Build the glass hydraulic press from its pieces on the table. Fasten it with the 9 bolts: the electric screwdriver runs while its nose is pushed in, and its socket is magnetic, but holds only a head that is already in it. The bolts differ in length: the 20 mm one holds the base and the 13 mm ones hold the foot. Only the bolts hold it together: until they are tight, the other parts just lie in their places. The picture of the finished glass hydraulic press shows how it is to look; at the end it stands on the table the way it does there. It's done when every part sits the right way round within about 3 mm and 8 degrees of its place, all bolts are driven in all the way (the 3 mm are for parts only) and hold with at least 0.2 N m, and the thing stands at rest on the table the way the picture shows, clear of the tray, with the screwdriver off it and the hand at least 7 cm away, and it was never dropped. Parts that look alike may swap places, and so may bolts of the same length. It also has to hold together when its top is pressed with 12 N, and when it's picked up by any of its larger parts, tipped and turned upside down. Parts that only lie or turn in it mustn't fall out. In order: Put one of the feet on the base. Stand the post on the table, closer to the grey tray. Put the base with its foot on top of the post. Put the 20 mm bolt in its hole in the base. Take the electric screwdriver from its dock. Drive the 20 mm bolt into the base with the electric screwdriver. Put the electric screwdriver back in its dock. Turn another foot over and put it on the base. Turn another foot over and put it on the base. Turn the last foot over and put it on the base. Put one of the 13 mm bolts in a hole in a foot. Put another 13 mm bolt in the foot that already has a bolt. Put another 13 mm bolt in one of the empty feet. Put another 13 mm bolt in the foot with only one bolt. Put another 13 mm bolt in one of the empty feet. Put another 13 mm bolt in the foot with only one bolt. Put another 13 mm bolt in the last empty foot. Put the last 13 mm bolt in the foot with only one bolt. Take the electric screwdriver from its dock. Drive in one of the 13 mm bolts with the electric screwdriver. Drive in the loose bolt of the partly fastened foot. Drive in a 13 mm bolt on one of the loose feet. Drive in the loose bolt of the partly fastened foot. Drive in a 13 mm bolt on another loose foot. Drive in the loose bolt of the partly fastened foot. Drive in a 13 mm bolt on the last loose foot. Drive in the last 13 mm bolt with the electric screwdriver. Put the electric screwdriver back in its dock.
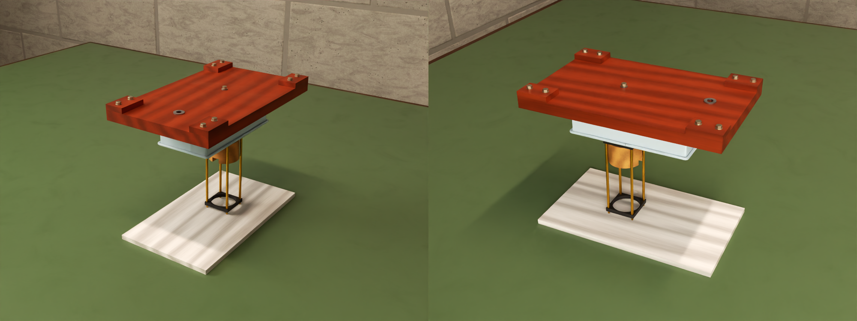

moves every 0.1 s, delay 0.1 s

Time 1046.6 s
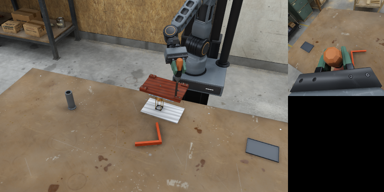C541 R547663478517548414402500480029e589603579

R500505500
hold
hold
hold
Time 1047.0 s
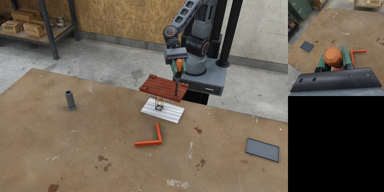C541 R547664478517548414402500480029e588603578

hold
hold
hold
hold
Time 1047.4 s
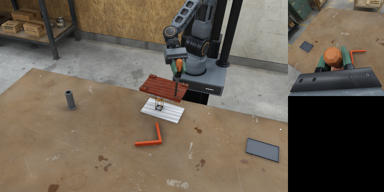C541 R547664478517548414402499480029e589603578

R500504499
R499504500500500500500
hold
R501503500
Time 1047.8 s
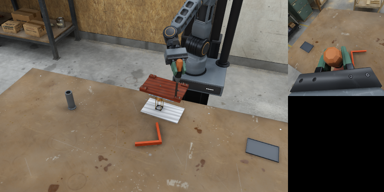C541 R547664478517548414402499480029e588603578

hold
hold
hold
hold
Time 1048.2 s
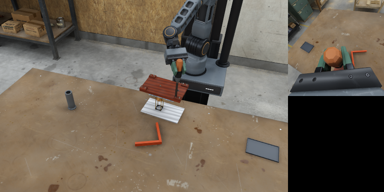C541 R547664478517547414402500480029e588603578

hold
R500503500
hold
R499504501
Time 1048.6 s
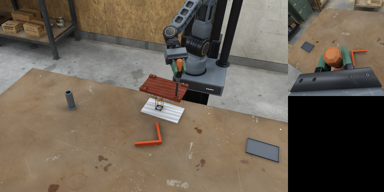C541 R547664478518548414402500480029e588603578

hold
hold
hold
R499504500
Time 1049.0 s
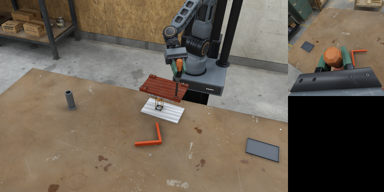C541 R547664478518548414402501480029e588603578

hold
hold
hold
hold
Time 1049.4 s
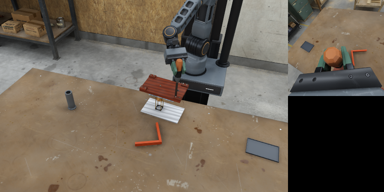C541 R547664479518548414402501480029e588603578

hold
R500505500
hold
R500503500
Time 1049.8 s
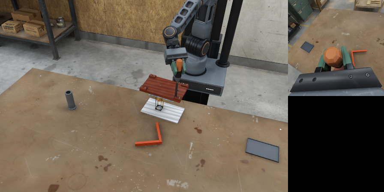C541 R547664478517548414402500480029e588603578

R500503501
hold
R500504500
R500504500
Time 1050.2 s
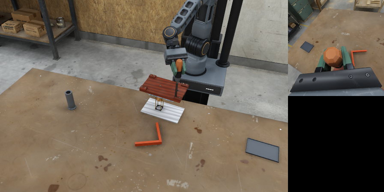C541 R547665478517547414402500480029e588603578

hold
hold
hold
R500504500
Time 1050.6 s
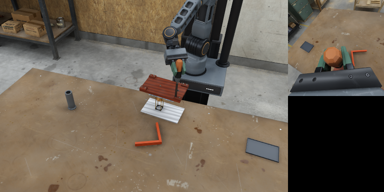C541 R547665478517548414402500480029e588603578

hold
hold
hold
R500504500
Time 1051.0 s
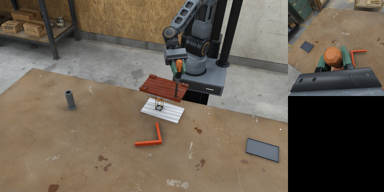C541 R547665478517548414402500480029e588603578

hold
hold
hold
R500504501
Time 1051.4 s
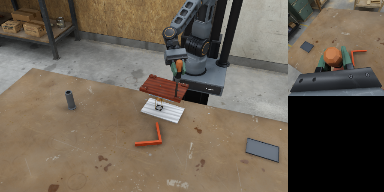C541 R547665478517548414402500480029e588603578

hold
hold
hold
hold
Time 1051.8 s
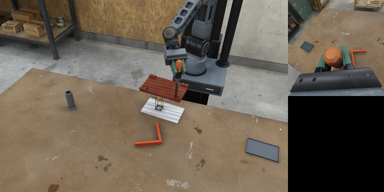C541 R547665478517547414402500480029e588603578

R500504500
hold
hold
hold
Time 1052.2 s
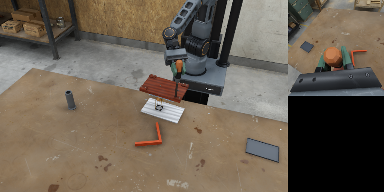C541 R547666478517547414402500480029e588603578

hold
hold
R500504500
hold
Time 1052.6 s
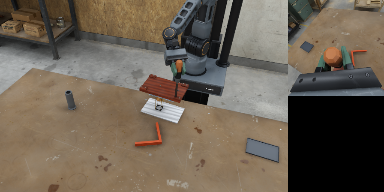C541 R547666478517548414402500480029e588603578

hold
hold
hold
hold
